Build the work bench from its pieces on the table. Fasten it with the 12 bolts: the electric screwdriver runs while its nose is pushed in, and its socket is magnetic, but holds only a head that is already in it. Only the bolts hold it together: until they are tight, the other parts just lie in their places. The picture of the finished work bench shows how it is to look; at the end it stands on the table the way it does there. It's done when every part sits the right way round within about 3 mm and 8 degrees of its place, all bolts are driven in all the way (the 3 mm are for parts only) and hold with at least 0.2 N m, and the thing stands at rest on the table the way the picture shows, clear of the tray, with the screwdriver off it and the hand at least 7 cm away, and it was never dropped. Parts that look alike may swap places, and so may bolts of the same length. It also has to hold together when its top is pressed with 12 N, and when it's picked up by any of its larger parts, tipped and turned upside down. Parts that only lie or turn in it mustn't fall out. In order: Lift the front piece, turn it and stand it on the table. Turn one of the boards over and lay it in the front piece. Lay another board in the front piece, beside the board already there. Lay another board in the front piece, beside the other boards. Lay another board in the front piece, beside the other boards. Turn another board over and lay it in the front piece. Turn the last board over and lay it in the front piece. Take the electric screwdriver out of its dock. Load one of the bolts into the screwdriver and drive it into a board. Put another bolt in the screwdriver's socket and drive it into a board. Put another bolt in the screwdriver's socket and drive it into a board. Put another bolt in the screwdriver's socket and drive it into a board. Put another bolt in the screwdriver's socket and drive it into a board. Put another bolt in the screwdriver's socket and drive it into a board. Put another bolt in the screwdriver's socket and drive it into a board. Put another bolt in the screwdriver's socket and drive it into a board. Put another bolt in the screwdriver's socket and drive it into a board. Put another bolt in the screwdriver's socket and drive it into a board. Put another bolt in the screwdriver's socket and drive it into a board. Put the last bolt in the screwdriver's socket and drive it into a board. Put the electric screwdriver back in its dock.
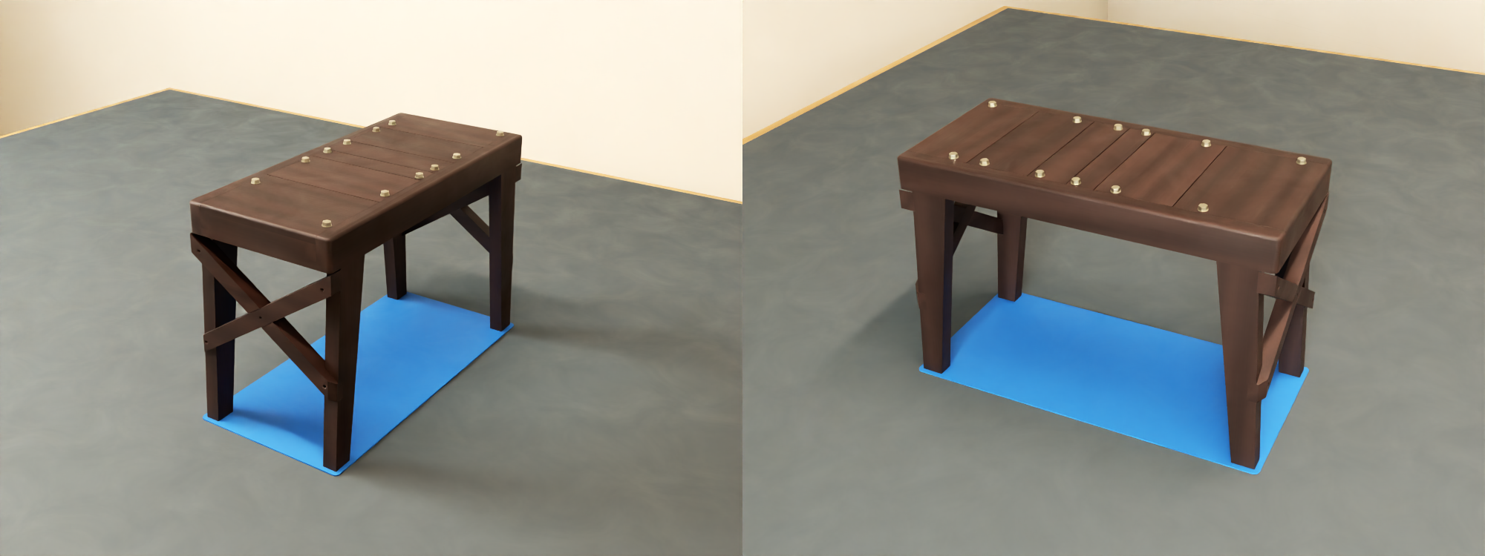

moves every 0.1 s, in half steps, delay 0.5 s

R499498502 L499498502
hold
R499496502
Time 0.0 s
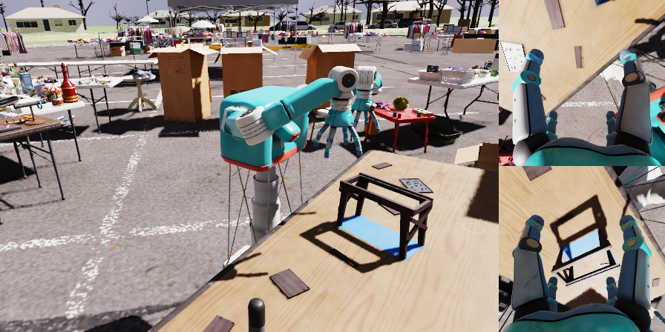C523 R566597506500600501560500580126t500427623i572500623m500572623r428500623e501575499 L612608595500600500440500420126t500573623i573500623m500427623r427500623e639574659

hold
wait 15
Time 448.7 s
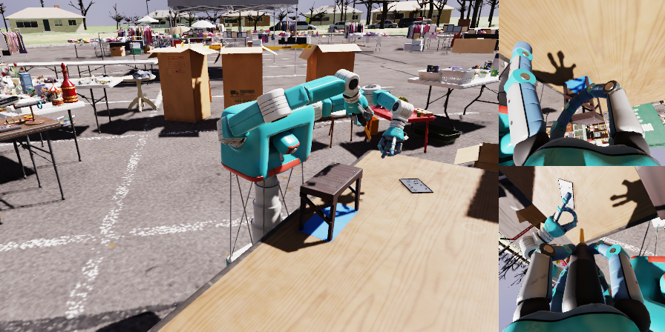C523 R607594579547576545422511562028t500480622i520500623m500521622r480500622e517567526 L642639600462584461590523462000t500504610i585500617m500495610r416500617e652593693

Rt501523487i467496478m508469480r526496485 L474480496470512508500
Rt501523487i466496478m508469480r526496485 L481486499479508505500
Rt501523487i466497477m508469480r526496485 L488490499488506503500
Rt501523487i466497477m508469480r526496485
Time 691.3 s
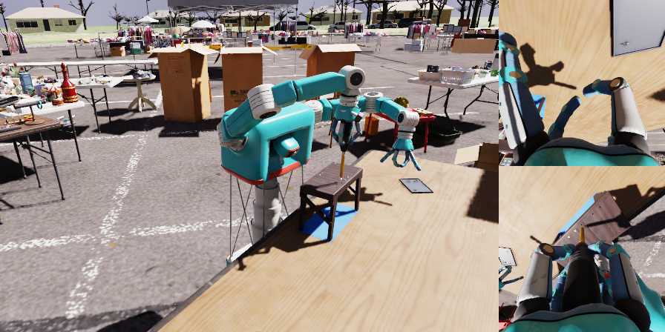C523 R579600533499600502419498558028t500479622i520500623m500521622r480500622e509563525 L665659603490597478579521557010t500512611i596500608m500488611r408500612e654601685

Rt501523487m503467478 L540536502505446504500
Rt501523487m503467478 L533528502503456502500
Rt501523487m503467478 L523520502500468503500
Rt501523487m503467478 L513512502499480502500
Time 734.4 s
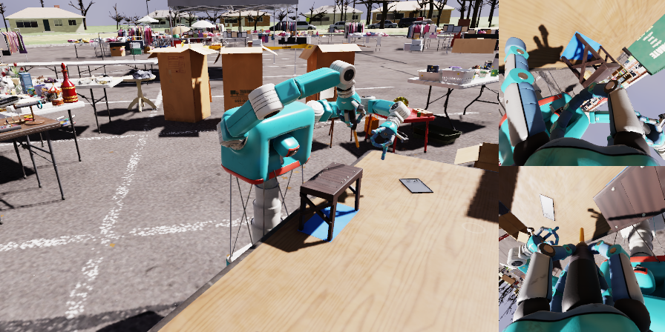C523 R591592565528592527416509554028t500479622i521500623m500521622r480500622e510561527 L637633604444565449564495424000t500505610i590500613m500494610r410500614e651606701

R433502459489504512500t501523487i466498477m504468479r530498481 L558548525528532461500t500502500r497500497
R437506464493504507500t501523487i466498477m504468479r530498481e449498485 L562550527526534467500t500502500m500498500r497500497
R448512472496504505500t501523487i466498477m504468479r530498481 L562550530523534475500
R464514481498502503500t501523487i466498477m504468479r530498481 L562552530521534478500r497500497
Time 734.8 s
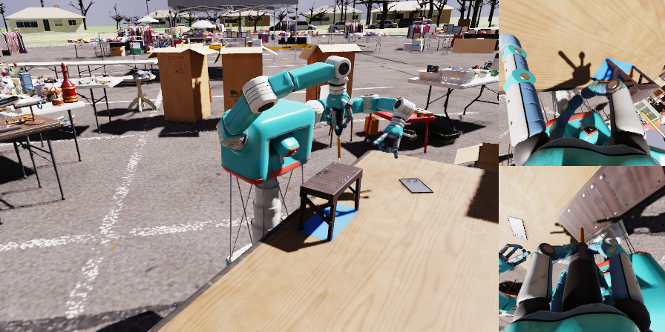C523 R575593555508599509417502555028t500479622i521500623m500521622r480500622e503557527 L649643610464590475548494412005t500509611i594500610m500491611r408500612e653604693

R479516488t501523487i466498477m504468479r530498481 L562552530517532483500r497500497
R488514493t501523487i466498477m504468479r530498481 L560550529514532488500
R493508500t501523487i466498477m504468479r530498481 L560548529510532493500
R496502502t501523487i466498477m504468479r530498481 L556546528508530496500
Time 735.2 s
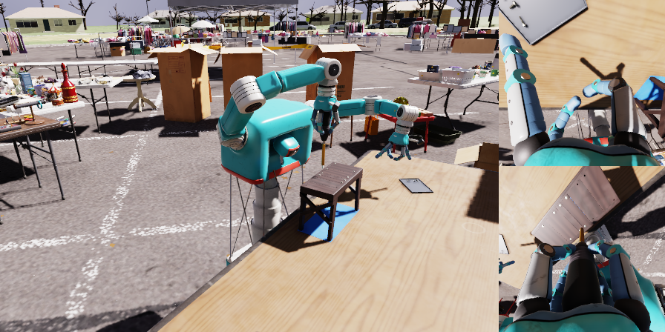C523 R561596546501600501418500558028t500479622i521500623m500521622r480500622e492557523 L663654616487599501524504403009t500512611i594500611m500489611r407500612e654606686

Rt501523487i466498477m504468479r530498481 L547542524507526498500
Rt501523487i466498477m504468479r530498481 L539532518503520500500
Rt501523487i466498477m504468479r530498481 L527518514500514500500r495500495
R499494502t501523487i466498477m504468479r530498481 L515510511500508500500
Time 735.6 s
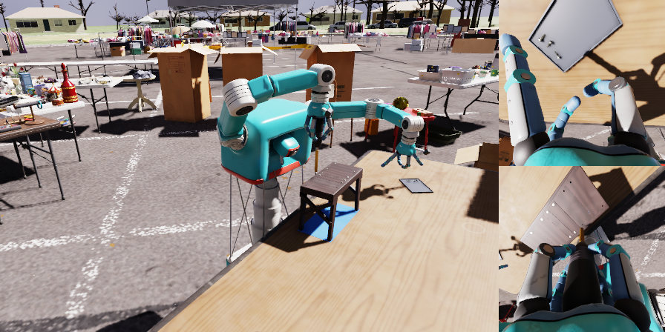C523 R557600543500600501419499558028t500479622i521500623m500521622r480500622e489559521 L677666623499599515501515401010t500512611i594500611m500488611r408500612e654610684

Rt501523487i466498477m504468479r530498481 Lr497500497
Rt501523487i466498477m504468479r530498481 L500498500r497500497
Rt501523487i466498477m504468479r530498481
Rt501523487i466498477m504468479r530498481
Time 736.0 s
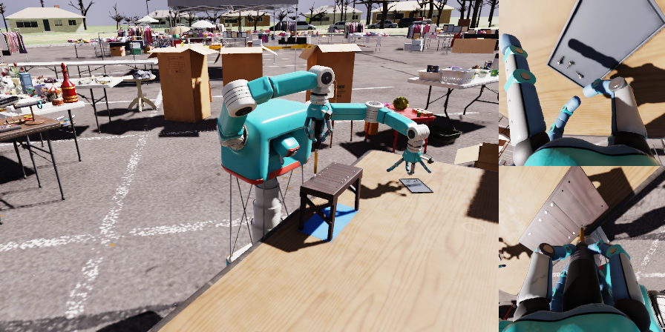C523 R557600543500600501419499558028t500479622i521500623m500521622r480500622e489559521 L687675628503598518484518403010t500512611i594500611m500488611r408500612e654613684

Rt501523487i466498477m504468479r530498481
Rt501523487i466498477m504468479r530498481 Lr495500495
Rt501523487i466498477m504468479r530498481
Rt501523487i466498477m504468479r530498481 Lr497500497
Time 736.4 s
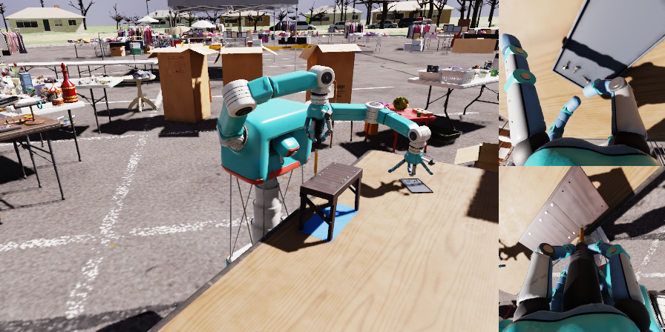C523 R557600543500600501419499558028t500479622i521500623m500521622r480500622e489559520 L688676628503598518481519404010t500512611i594500611m500488611r408500612e654613683

Rt501523487i466498477m504468479r530498481 Lr497500497
Rt501523487i466498477m504468479r530498481
Rt501523487i466498477m504468479r530498481
Rt501523487i466498477m504468479r530498481 Li503500497
Rt501523487i466498477m504468479r530498481
Rt501523487i466498477m504468479r530498481
R499496502t501523487i466498477m504468479r530498481
R500500497t501523487i466498477m504468479r530498481
R500502493t501523487i466498477m504468479r530498481
R499502494t501523487i466498477m504468479r530498481
R498500499t501523487i466498477m504468479r530498481
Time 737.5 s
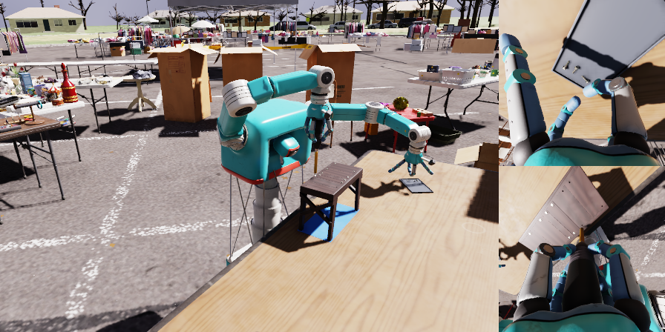C523 R557600543500600501419499558028t500479622i521500623m500521622r480500622e489559521 L688676628503598518481519404010t500512611i594500610m500488611r408500612e654613683

R498502503t501523487i466498477m504468479r530498481
R498504503t501523487i466498477m504468479r530498481
Ri467498477m504468479r530498481
Ri467498477m504468479r530498481
Rt501523487i467498477m504468479r530498481
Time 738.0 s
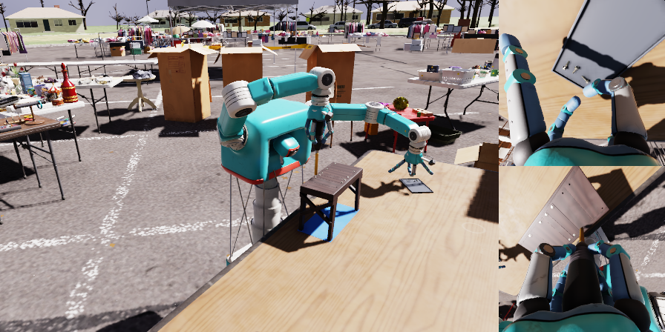C523 R557602541500600501419499558028t500479622i521500623m500521622r480500622e489560520 L688676628503598518481519404010t500512611i594500610m500488611r408500612e654613683

Ri467498477m504468479r530498481
Ri467498477m504468479r530498481
R500498500i467498477m504468479r530498481
R500492500i467498477m504468479r530498481
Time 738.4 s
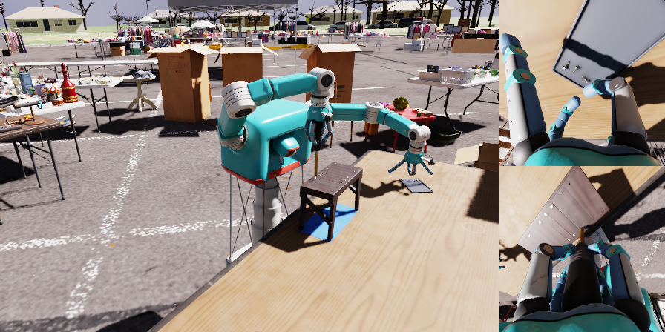C523 R557602542500600501419500558028t500479622i521500623m500521622r480500622e489560520 L688676629503598518481519404010t500512611i594500610m500488611r408500612e654613683

R499492502i467498477m504468479r530498481
Ri467498477m504468479r530498481
R498498503i467498477m504468479r530498481
R498502503i467498477m504468479r530498481
R497502500i467498477m504468479r530498481
Ri467498477m504468479r530498481
Ri467498477m504468479r530498481
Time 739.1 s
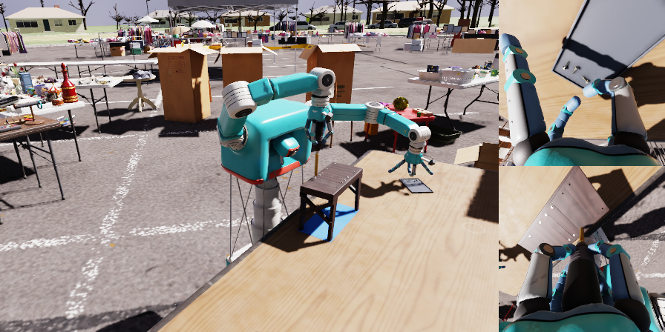C523 R557602542500600501419499558028t500479622i521500623m500521622r480500622e489560520 L688676628503598518481519404010t500512611i594500610m500488611r408500612e654613683

Ri467498477m504468479r530498481
Ri467498477m504468479r530498481
Ri467498477m504468479r530498481
R499496502i467498477m504468479r530498481
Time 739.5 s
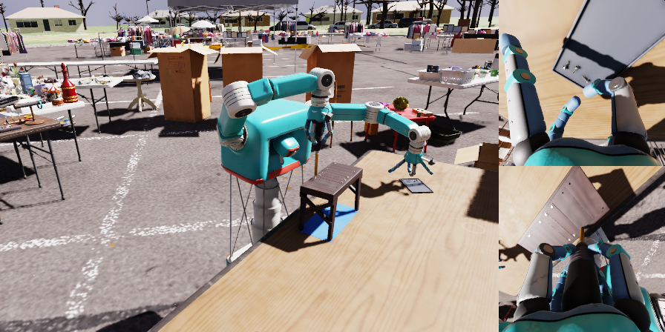C523 R557602542500600501419500558028t500479622i521500623m500521622r480500622e489560520 L688676629503598518481519404010t500512611i594500610m500488611r408500612e654613683

R499492502i467498477m504468479r530498481
Ri467498477m504468479r530498481
R497496500i467498477m504468479r530498481
R497500500i467498477m504468479r530498481
R499502502i467498477m504468479r530498481
R499502502i467498477m504468479r530498481
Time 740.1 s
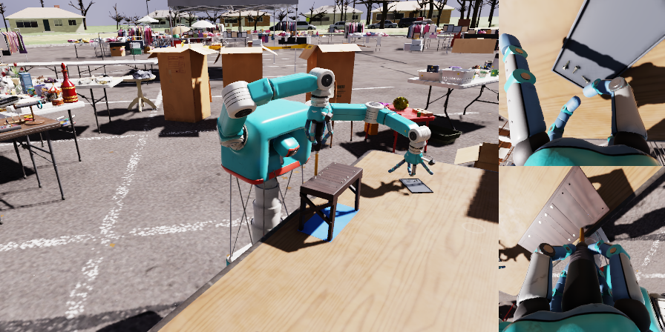C523 R557602542500600501419499558028t500479622i521500623m500521622r480500622e489560520 L688676629503598518481519404010t500512611i594500610m500488611r408500612e654613683

Ri467498477m504468479r530498481
Ri467498477m504468479r530498481
Ri467498477m504468479r530498481
Ri467498477m504468479r530498481
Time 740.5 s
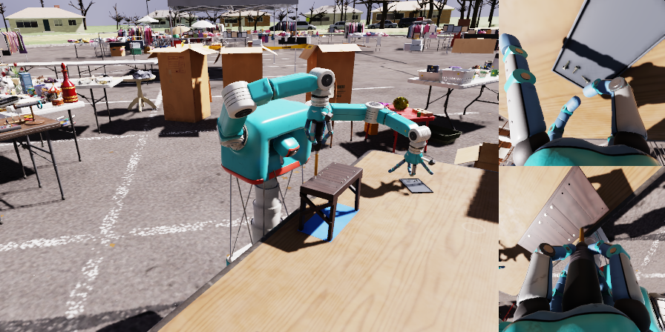C523 R557602542500600501419500558028t500479622i521500623m500521622r480500622e489560520 L688676629503598518481519404010t500512611i594500610m500488611r408500612e654613683

R499498502i467498477m504468479r530498481
R497492500i467498477m504468479r530498481
Ri467498477m504468479r530498481
R499494502i467498477m504468479r530498481
R500496503i467498477m504468479r530498481
R499500502i467498477m504468479r530498481
R499502502i467498477m504468479r530498481
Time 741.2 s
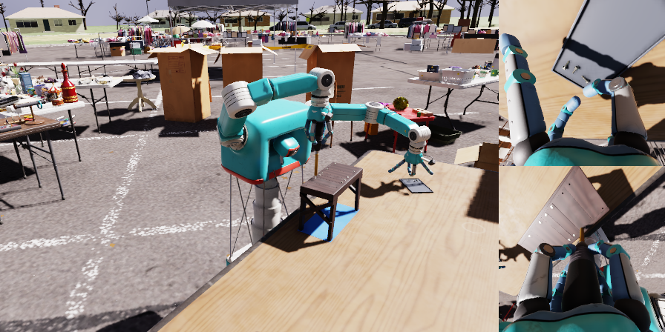C523 R557602542500600501419499558028t500479622i521500623m500521622r480500622e489560520 L688676629503598518481519404010t500512611i594500610m500488611r408500612e654613683

Rt501523487i467498478m504468479r530498481
Rt501523487i467498478m504468479r530498481
Ri467498477m504468479r530498481
Ri467498477m504468479r530498481
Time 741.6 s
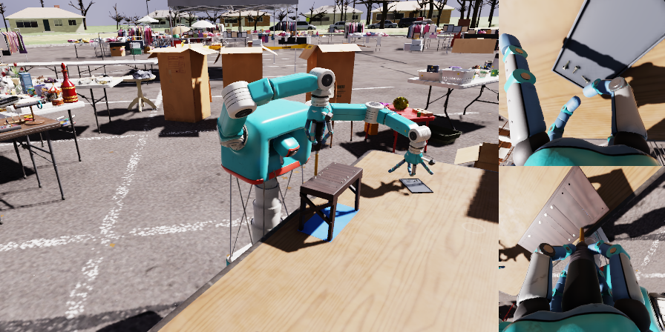C523 R557602542500600501419499558028t500479622i521500623m500521622r480500622e489560520 L688676628503598518481519404010t500512611i594500610m500488611r408500612e654613683

Rt501523487i467498478m504468479r530498481
Rt501523487i467498478m504468479r530498481
Rt501523487i467498478m504468479r530498481
Rt501523487i467498478m504468479r530498481
Rt501523487i467498478m504468479r530498481
Rt501523487i467498478m504468479r530498481
Rt501523487i467498478m504468479r530498481
Rt501523487i467498478m504468479r530498481
Rt501523487i467498478m504468479r530498481
Rt501523487i467498478m504468479r530498481
Rt501523487i467498478m504468479r530498481
Rt501523487i467498478m504468479r530498481
Rt501523487i467498478m504468479r530498481
Rt501523487i467498478m504468479r530498481
Rt501523487i467498478m504468479r530498481
Rt501523487i467498478m504468479r530498481
Rt501523487i467498478m504468479r530498481
Rt501523487i467498478m504468479r530498481
Rt501523487i467498478m504468479r530498481
Rt501523487i467498478m504468479r530498481
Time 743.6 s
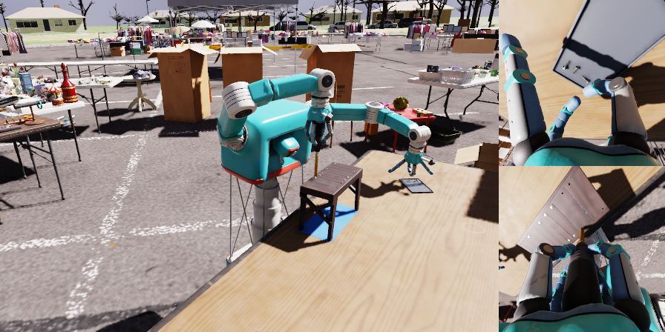C523 R557603542500600501419499558028t500479622i521500623m500521622r480500622e489560520 L688676628503598518481519404010t500512611i594500610m500488611r408500612e654613683

Rt501523487i467498478m504468479r530498481
Rt501523487i467498478m504468479r530498481
Rt501523487i467498478m504468479r530498481
Rt501523487i467498478m504468479r530498481
Rt501523487i467498478m504468479r530498481
Rt501523487i467498478m504468479r530498481
Rt501523487i467498478m504468479r530498481
Rt501523487i467498478m504468479r530498481
R499496502t501523487i467498478m504468479r530498481 L499500502
R499500502t501523487i467498478m504468479r530498481 L499506502
R499502502t501523487i467498478m504468479r530498481 L499514502
R497504500t501523487i467498478m504468479r530498481 L499520502
R497502500t501523487i467498478m504468479r530498481 L499522502
R499506502t501523487i467498478m504468480r530498481 L499518502
R499508502t501523487i467498478m504468480r530498481 L497512500
R497508500t501523487i467498478m504468479r530498481
R497508500t501523487i467498478m504468479r530498481
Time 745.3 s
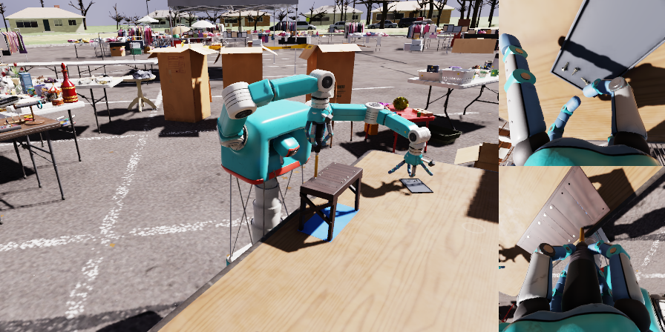C523 R557604542500600501419499558028t500479622i521500623m500521622r480500622e489561519 L688679629503598518481519404010t500512611i594500610m500488611r408500612e654615683

R499508502t501523487i467498478m504468479r530498481
R499508502t501523487i467498478m504468480r530498481
R499508502t501523487i467498478m504468480r530498481
R498508499t501523487i467498478m504468479r530498481
